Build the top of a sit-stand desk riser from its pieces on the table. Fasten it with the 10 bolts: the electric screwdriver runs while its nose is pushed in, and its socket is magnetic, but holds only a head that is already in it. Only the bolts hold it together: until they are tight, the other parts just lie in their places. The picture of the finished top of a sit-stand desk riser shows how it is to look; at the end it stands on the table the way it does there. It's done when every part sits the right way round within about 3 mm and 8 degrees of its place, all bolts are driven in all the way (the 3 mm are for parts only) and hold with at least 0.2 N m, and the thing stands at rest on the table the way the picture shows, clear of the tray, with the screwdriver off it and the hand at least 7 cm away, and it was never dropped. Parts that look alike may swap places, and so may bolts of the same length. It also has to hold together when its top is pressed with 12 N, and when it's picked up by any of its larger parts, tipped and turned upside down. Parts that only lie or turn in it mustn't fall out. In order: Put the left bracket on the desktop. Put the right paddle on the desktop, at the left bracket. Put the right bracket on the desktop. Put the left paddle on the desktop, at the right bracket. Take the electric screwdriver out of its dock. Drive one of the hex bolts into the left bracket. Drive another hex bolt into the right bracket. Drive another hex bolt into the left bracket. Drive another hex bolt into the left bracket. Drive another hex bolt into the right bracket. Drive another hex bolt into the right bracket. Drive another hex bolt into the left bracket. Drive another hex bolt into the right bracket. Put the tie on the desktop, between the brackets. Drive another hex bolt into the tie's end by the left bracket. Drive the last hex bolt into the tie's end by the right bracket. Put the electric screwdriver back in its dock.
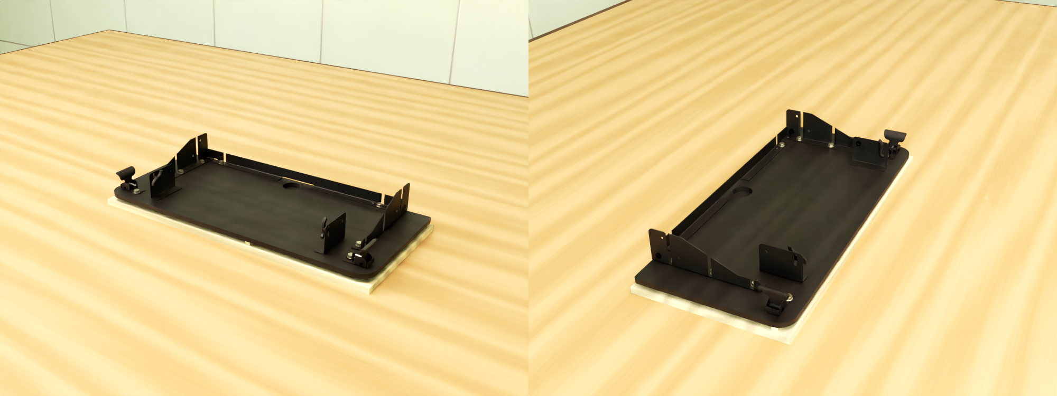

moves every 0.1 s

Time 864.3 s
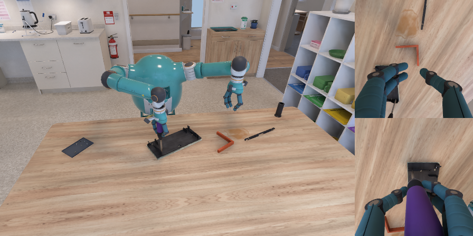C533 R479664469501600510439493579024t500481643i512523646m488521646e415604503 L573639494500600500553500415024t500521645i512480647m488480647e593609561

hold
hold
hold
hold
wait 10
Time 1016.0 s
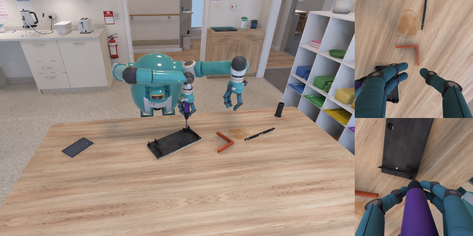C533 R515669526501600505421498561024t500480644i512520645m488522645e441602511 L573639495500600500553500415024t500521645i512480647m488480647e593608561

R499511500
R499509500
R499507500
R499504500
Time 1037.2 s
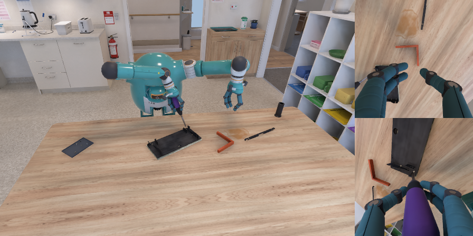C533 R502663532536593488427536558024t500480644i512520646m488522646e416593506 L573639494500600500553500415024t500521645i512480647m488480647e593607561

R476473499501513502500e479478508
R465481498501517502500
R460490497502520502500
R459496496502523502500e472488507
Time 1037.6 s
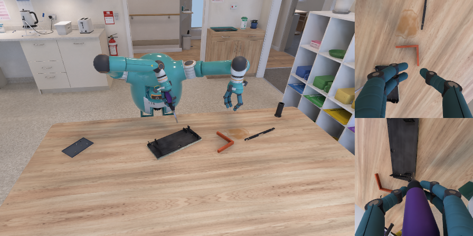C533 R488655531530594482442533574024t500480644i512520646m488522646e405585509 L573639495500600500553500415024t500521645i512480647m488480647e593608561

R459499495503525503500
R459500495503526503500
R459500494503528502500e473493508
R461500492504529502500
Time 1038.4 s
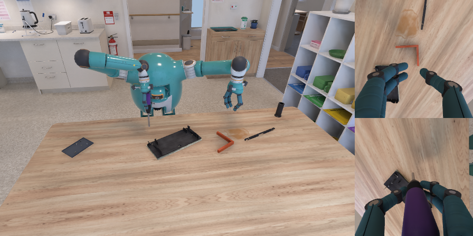C533 R453656523506597477519521596024t500480644i512520646m488522646e380582516 L573639494500600500553500415024t500521645i512480647m488480647e593608561

R458501486504534500500
R457501485504534499500e460507519
R456501484504534498500
R454500483504534498500
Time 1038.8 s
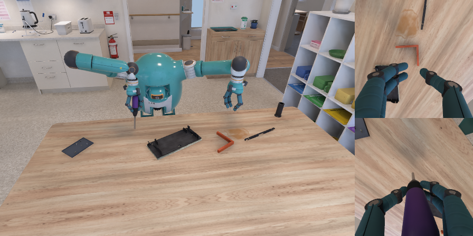C533 R435657517498598483564515575024t500480644i512520646m488522646e362586524 L573639494500600500553500415024t500521645i512480647m488480647e593608561

R452501483504534498500
R452501484503533497500
R452500485502533497500
R453500487502531497500
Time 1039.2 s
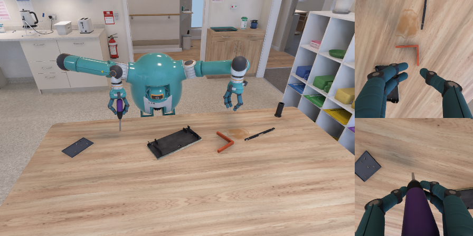C533 R413658510495599490593508535024t500480644i512520646m488522646e345594537 L573639494500600500553500415024t500521645i512480647m488480647e593608561

R453501487502530497500
R451502488501529497500
R450501489500528497500
R450501490500526497500
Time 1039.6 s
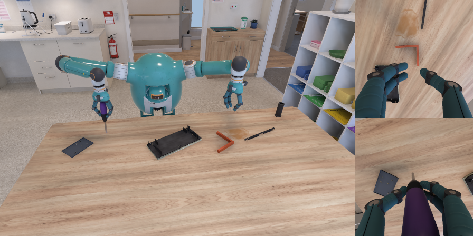C533 R392659505497600494600502492024t500480644i512520646m488522646e334600553 L573639494500600500553500415024t500521645i512480647m488480647e593608561

R450502491500525497500
R451502491499524497500
R450502492499523498500e491512527
R450503492499521498500
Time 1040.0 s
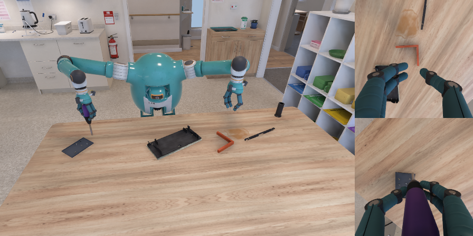C533 R371660501500600494590497457024t500480644i512520646m488522646e329605566 L573639494500600500553500415024t500521645i512480647m488480647e593608561

R451504492499519498500
R458507494499515499500
R469510495499511499500
R483512497499506500500
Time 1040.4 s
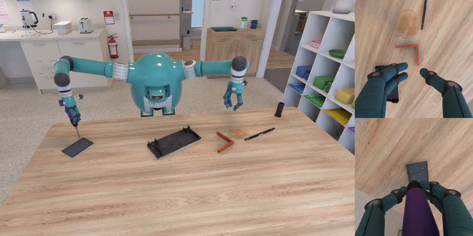C533 R353663498502600493577494437024t500480644i512520646m488522646e328607573 L573639494500600500553500415024t500521645i512480647m488480647e593608561

R494511499
R500507500e499504501
R501502501500500500500
R500499500
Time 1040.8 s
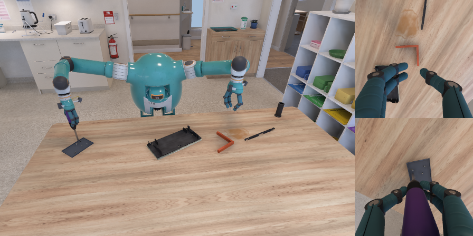C533 R351667497501600492576494436024t500480644i512520646m488522646e327608573 L573639494500600500553500415024t500521645i512480647m488480647e593608561

hold
hold
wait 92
R501499501
R503500502
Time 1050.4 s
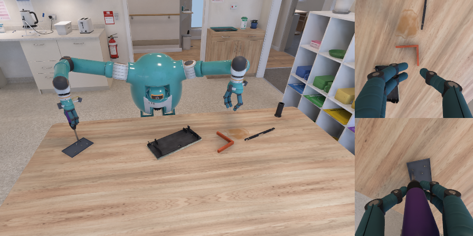C533 R351667498501600492576494436024t500480644i512520646m488522646e327608573 L573639494500600500553500415024t500521645i512480647m488480647e593608561

R505501504
R505503504
R504504503501500501500
R503504502
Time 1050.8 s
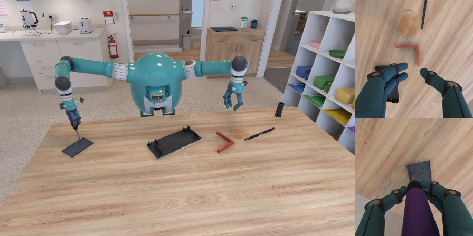C533 R353669499501600493576495436024t500480644i512520646m488522646e327608573 L573639495500600500553500415024t500521645i512480647m488480647e593608561

R502502501500500500500
R500501500
R500501500
hold
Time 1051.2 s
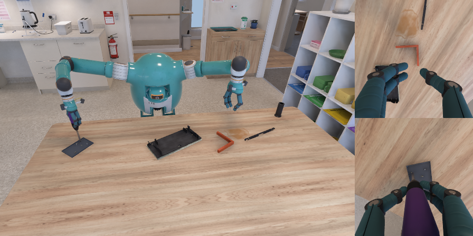C533 R353670499501600493576495436024t500480644i512520646m488522646e327608573 L573639495500600500553500415024t500521645i512480647m488480647e593608561

hold
hold
hold
hold
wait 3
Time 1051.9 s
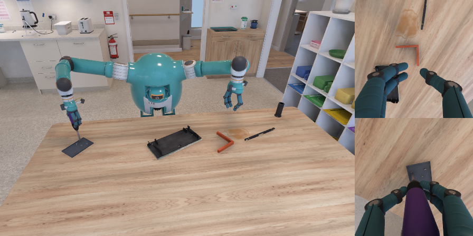C533 R353670499501600493576495436024t500480644i512520646m488522646e327608573 L573639494500600500553500415024t500521645i512480647m488480647e593608561

hold
hold
hold
hold
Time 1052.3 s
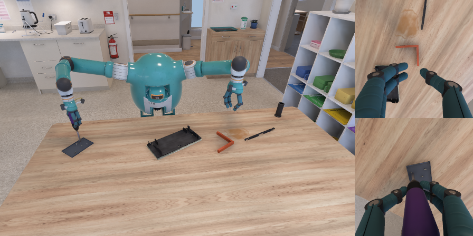C533 R353670499501600493576495436024t500480644i512520646m488522646e327608573 L573639494500600500553500415024t500521645i512480647m488480647e593608561

hold
hold
hold
hold
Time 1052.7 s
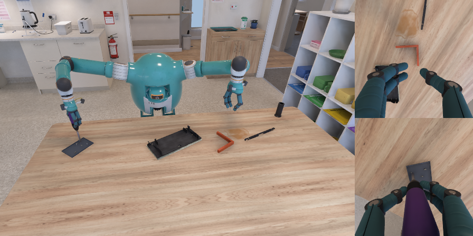C533 R353670499501600493576495436024t500480644i512520646m488522646e327608573 L573639494500600500553500415024t500521645i512480647m488480647e593608561

hold
R500500499500499500500
R501500497500496500500
R501500494500492500500
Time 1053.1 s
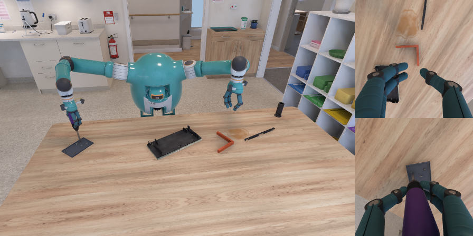C533 R354670498501600493579495439024t500480644i512520646m488522646e328608573 L573639495500600500553500415024t500521645i512480647m488480647e593608561

R502500490500487500500
R501500487500483500500
R497500484500479500500
R494500482500476500500
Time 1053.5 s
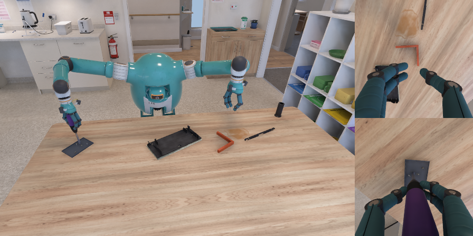C533 R353670492503600494593495462024t500480644i512520646m488522646e329607568 L573639495500600500553500415024t500521645i512480647m488480647e593608561

R491500482500475500500m500475489
R489499483499476500500
R488499483499476500500
R488500484499476500500i500478490
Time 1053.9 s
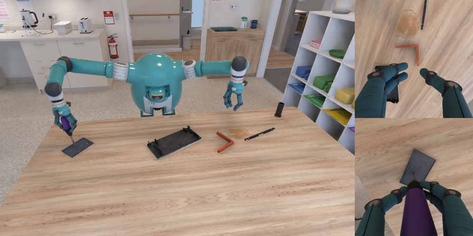C533 R349670485505600495600495498024t500480644i512520645m488521646e330605561 L573639495500600500553500415024t500521645i512480647m488480647e593608561

R488500485500475500500m500476490
R487500485500475501500
R487500485499476501500
R487500486499480500500
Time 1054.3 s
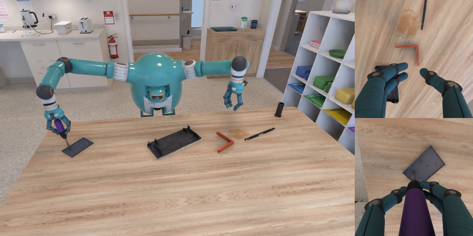C533 R343670478507600497594495533024t500479644i512519645m488521646e332604555 L573639494500600500553500415024t500521645i512480647m488480647e593608561

R487500489500486500500
R488500493500492501500
R490499498
R493499500i500479491
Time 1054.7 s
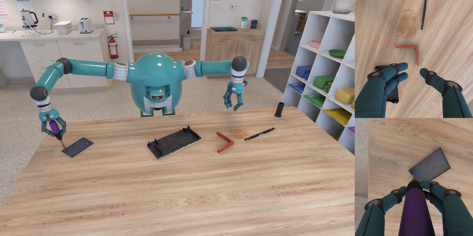C533 R338670476507600498590495543024t500479644i512519645m488521646e334604551 L573639494500600500553500415024t500521645i512480647m488480647e593608561

R495500501
R497499500
R497498500
R499496500
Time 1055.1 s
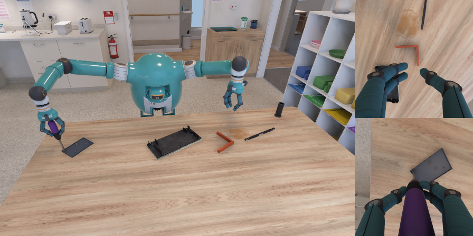C533 R337670476506600498590495543024t500479644i512519645m488521646e334604552 L573639494500600500553500415024t500521645i512480647m488480647e593608561

R501491499501499501500
R507489494505496504500e508493485
R516492487510492509500
R523497482514489514500e528490455
